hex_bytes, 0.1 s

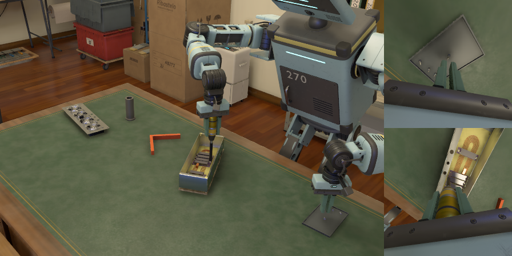R 90 762 1360, 1 100 -3, -95 0 -30, 32. L 453 879 1070, -1 100 0, -100 -1 1, 7. Base. Camera 918, 1 48 88, 100 -2 0

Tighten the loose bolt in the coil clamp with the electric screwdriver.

7FE80181C800800800FF2800800800800800800EBB800800800
